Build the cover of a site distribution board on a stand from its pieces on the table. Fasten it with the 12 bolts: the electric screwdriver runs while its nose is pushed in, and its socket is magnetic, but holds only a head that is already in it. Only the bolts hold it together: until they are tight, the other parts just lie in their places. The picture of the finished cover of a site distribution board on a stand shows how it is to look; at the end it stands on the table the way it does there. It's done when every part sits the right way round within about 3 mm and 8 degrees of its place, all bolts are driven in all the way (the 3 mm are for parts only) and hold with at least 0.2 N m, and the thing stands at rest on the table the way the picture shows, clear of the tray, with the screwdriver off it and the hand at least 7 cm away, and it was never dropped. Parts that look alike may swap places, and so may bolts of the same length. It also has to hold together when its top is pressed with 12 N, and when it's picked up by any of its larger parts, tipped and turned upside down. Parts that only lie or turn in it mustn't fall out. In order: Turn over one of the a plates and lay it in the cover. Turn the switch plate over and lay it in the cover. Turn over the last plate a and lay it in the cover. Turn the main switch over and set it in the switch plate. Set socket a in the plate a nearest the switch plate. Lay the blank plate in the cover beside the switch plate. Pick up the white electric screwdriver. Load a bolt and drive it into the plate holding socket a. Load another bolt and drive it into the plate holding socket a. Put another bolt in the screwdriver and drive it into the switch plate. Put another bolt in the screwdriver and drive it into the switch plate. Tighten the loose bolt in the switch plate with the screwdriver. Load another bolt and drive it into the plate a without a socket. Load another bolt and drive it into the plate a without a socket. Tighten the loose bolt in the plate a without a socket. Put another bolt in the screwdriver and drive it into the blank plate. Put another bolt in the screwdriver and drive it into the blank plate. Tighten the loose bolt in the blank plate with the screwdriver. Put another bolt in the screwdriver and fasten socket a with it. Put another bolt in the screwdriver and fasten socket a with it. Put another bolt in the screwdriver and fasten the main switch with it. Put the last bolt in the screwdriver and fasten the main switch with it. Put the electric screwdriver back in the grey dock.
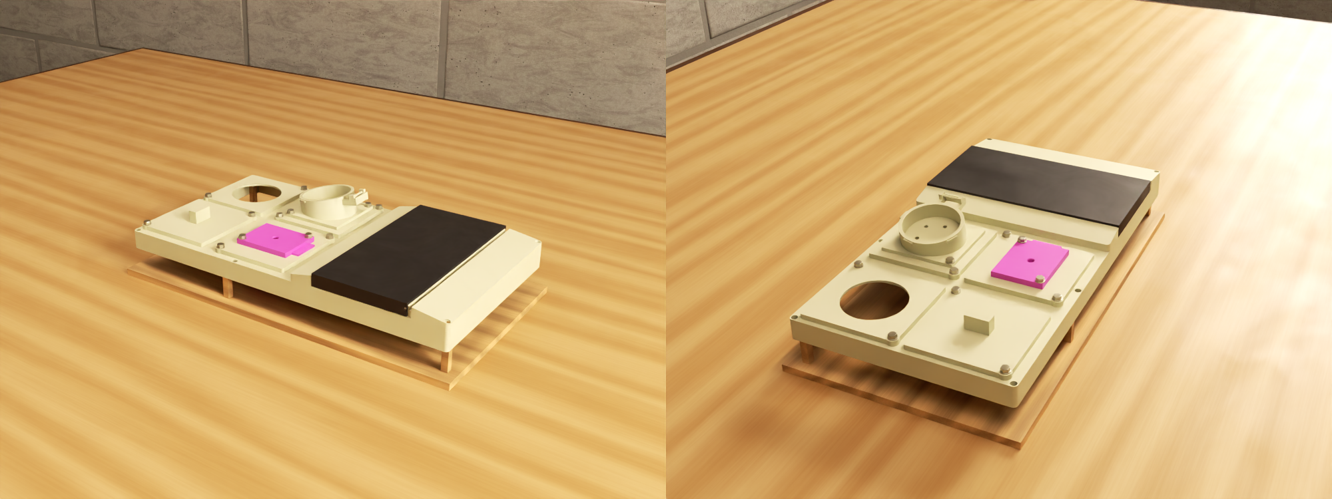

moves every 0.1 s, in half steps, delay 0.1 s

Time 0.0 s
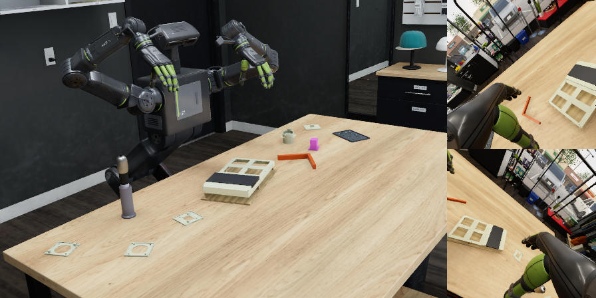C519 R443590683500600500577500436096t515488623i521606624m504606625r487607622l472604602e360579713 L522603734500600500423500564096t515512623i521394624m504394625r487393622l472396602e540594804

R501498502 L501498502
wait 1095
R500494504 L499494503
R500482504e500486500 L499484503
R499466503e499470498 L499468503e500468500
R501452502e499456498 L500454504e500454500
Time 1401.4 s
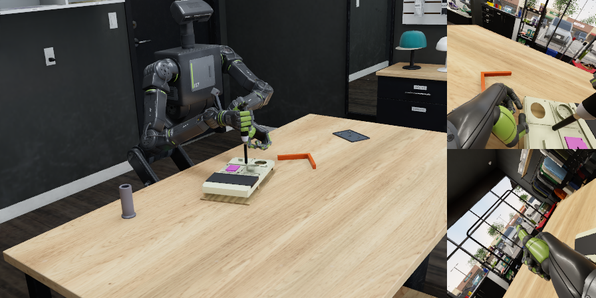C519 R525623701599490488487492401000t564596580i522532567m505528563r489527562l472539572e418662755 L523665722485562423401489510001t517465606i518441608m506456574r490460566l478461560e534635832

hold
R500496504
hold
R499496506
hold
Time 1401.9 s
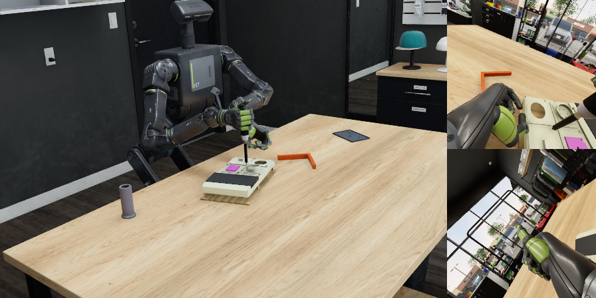C519 R526622701599490488487492401000t564596580i522532567m505528563r489527562l472539572e418662755 L523665722485562423401489510001t517465606i518441608m506456574r490460566l478461560e534635832

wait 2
R501498502
hold
R501498502
R499500503
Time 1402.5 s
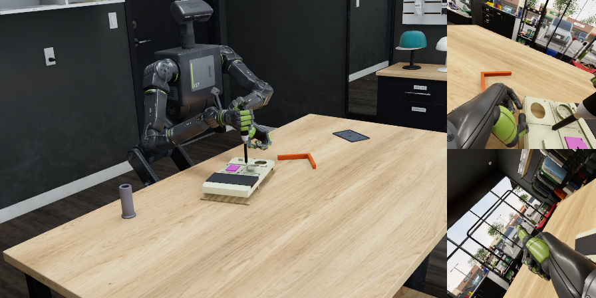C519 R526623701599490488487492401000t564596580i522532567m505528563r489527562l472539572e418662755 L523665722485562423401489510001t517465606i518441608m506456574r490460566l478461560e534635832

R499502503
hold
R500500504
hold
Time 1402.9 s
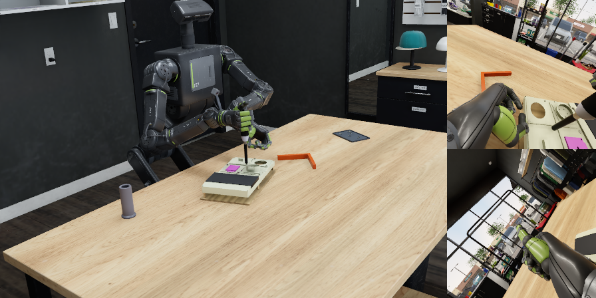C519 R526623701599490488487492401000t564596580i522532567m505528563r489527562l472539572e418662756 L523665722485562423401489510001t517465606i518441608m506456574r490460566l478461560e534635832

hold
R499496503
hold
R499496503
hold
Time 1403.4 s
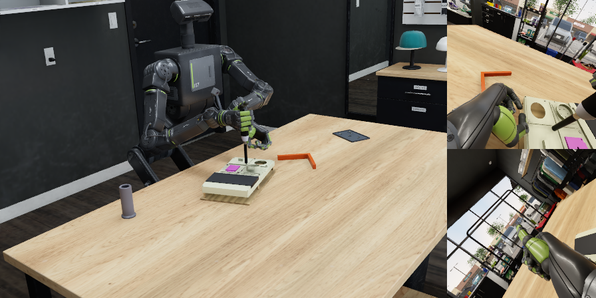C519 R526623701599491488487492401000t564596580i522532567m505528563r489527562l472539572e418662756 L523665722485562423401489510001t517465606i518441608m506456574r490460566l478461560e534635832

hold
hold
hold
hold
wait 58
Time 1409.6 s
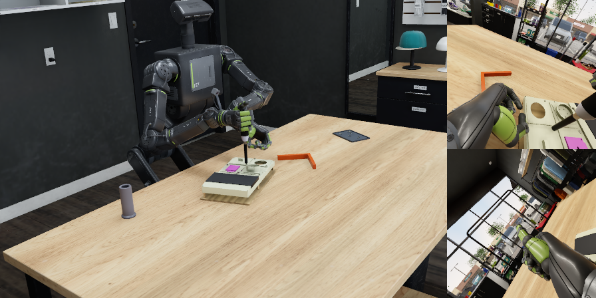C519 R526623701599491488487492401000t564596580i522532567m505528563r489527562l472539572e418662756 L523665722485562423401489510001t517465606i518441608m506456574r490460566l478461560e534635832

hold
hold
hold
hold
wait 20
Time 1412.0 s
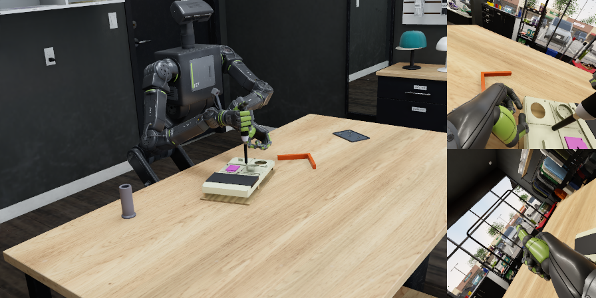C519 R526623701599491488487492401000t564596580i522532567m505528563r489527562l472539572e418662756 L523665722485562423401489510001t517465606i518441608m506456574r490460566l478461560e534635832

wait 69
R499498503 L503498505
R499500503 L510498513502500499500e512492504
R499502503 L521498522503502498500t500501500i500498500
R499504503 L539500537506502499500e540492527
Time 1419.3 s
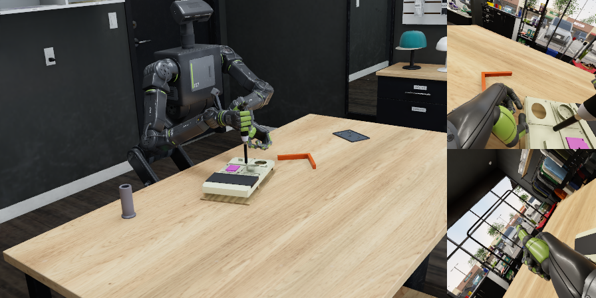C519 R525623701599490488487491401000t564596580i522532567m505528563r489527562l472539572e418662756 L524665723486562423401489510001t517465606i518441608m506456574r490460566l478461560e535634832

R499508503 L555502551508502498500
R499508503 L567504560511504495500
R499508503 L570504565512504497500e557490559
L569500566512504497500
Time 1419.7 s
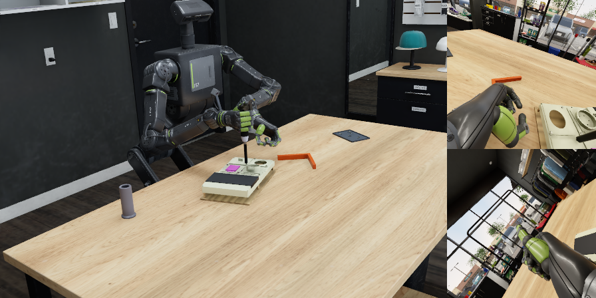C519 R525624702599491488487491401000t564595580i522532567m505528563r489527562l472539572e417662756 L535666733486567427401491511003t517466606i518439608m506456574r490460566l478461560e546633841

R500506500 L567500567511504495500t500501500
R499508498 L569504566511504495500e548482562
L572506568514504496500
L571506566514504496500
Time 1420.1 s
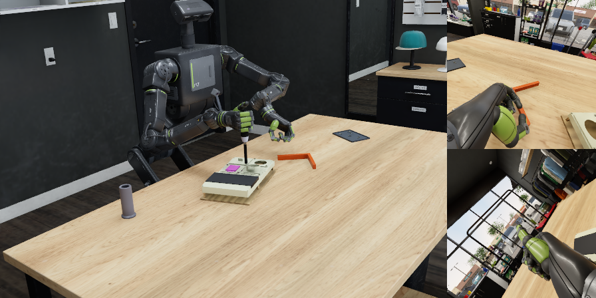C519 R525624701599491488487491401000t564595580i522532567m505528563r489527562l472539572e417662756 L550668747486574434401492513004t517467606i518439608m506456574r490460566l478461560e557630855

R501506502 L571506566511506495500
L570506565511506495500e529478562
R500506500 L572506564513504494500
L570506565513504494500
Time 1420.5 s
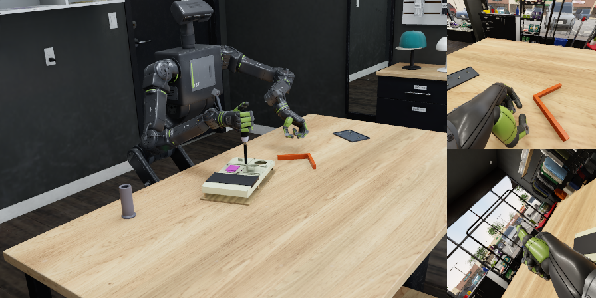C519 R526624701599491488487491401000t564595580i522532567m505528563r489527562l472539572e417662756 L568670764486581443401495516004t517467606i518439608m506456574r490460566l478461560e565625872

L572510568514504496500e519478558
R498506501 L571506566512504497500
L570506565511504495500
L569506566513504494500e509478549
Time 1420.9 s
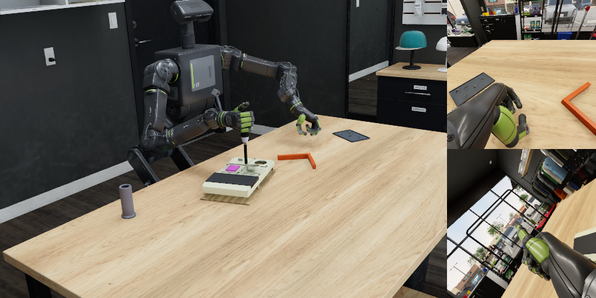C519 R526624701599491488487491401000t564595580i522532567m505528563r489527562l472539572e417662756 L583672779487586451402496519004t517467606i518439608m506456574r490460566l478461560e569621885

L564506566514504496500
L563506569512504497500
L565506571511504495500
L561504568513504494500e502480541
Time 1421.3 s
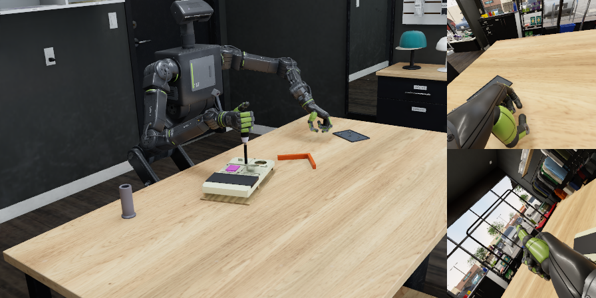C519 R526625701599491488487491401000t564595580i522532567m505528563r489527562l472539572e417662756 L598674794488591460402497522004t517467606i518439608m506456574r490460566l478461560e569617895

L561502566513504494500
L566502565511504495500
L568504564511502495500
L560504552511502495500
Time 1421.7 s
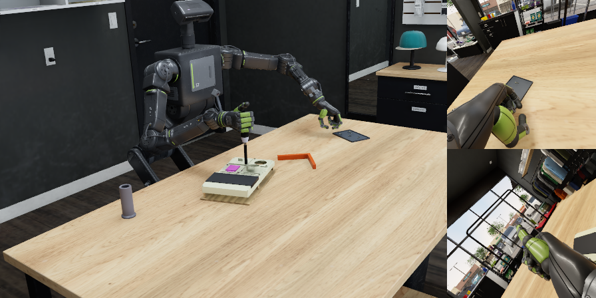C519 R526625701599491488487491401000t564595580i522532567m505528563r489527562l472539572e417663756 L612675809490595469403498524004t517467606i518439608m506456574r490460566l478461560e569614902

L547502539510502496500
L534500528506502499500e500490504
L519498519
L507496507502500499500
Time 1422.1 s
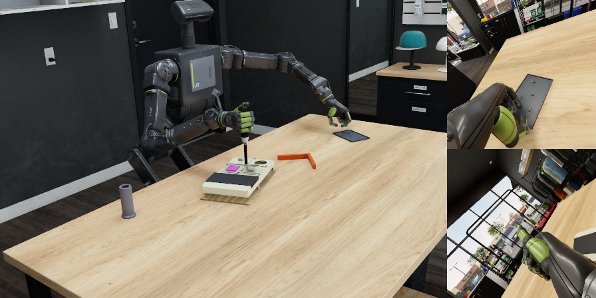C519 R526625701599491488487491401000t564595580i522532567m505528563r489527562l472539572e417663756 L621676817491596475403498526004t517467606i518439608m506456574r490460566l478461560e569613903

hold
L497498499
hold
L498498501
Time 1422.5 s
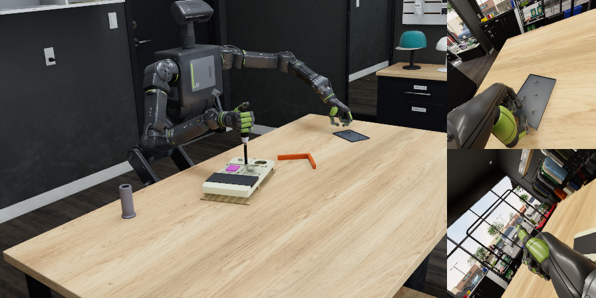C519 R526625701599491488487491401000t564595580i522532567m505528563r489527562l472539572e417663756 L623676818492597475403498526004t517467606i518439608m506456574r490460566l478461560e569612903

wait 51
R497502499 L498502497
R498500501 L496506490499502498500
R498498501 L497514483
R497496499 L495520480500504500500
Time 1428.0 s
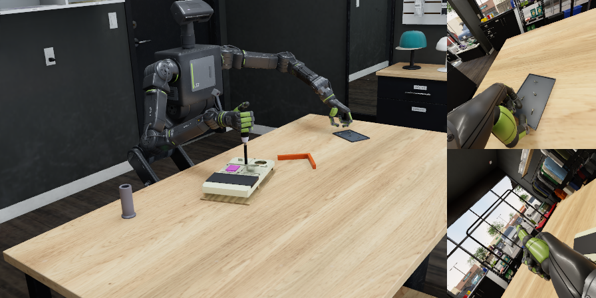C519 R526624701599491488487491401000t564595580i522532567m505528563r489527562l472539572e417663756 L622677817492597475404499526004t517467606i518439608m506456574r490460566l478461560e569613903

R495496491507500496500 L494522483
R493494481513500494500 L495520489
R493496469520500495500 L495516496
R493500462525500494500 L497512502
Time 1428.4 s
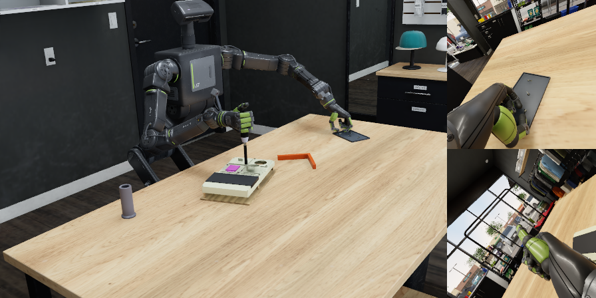C519 R525624699599491487487496401000t564595580i522532567m505528563r489527562l472539572e417662755 L622682813491597475404499528004t517467606i518439608m506456574r490460566l478461560e570616899

R490502457526502493500 L499508503
R487504456529502494500e496474479 L500506500
R488506458529500494500
R489506462526500493500 L498504501t500496501i500504501
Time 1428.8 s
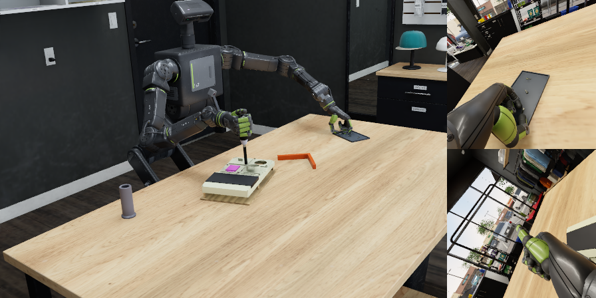C519 R523625689598489485487519403000t564595580i522531567m505528563r489527562l472539571e416655749 L622684813492596475404499528004t517467606i518440607m506456574r490460566l478461560e569616898

R490506473518500496500
R495502484512502497500 Li500504501
R498496492 Lt500498500i501505500
R498492497 Li501505500
